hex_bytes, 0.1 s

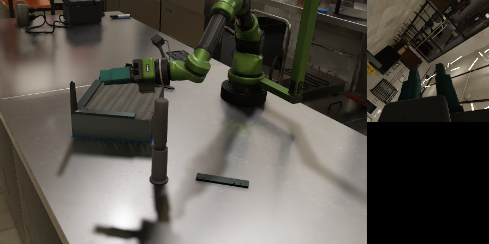R -167 369 966, -99 16 0, -9 -55 -83, 24. Camera 604, 2 44 90, 100 -5 0

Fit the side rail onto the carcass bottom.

81588078E7E28168EBBF8
